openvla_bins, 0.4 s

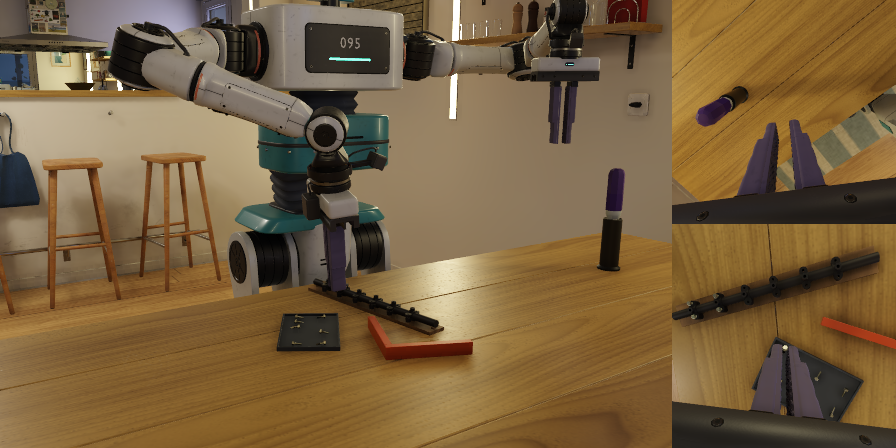R 1 95 1042, 6 92 39, 30 35 -88, 6. L 480 -184 1336, 0 98 20, -100 1 -2, 15. Base. Camera 379, 0 -98 -20

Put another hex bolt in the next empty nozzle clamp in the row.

136 120 156 140 123 71 0 128 128 128 128 128 128 30 128 128 128
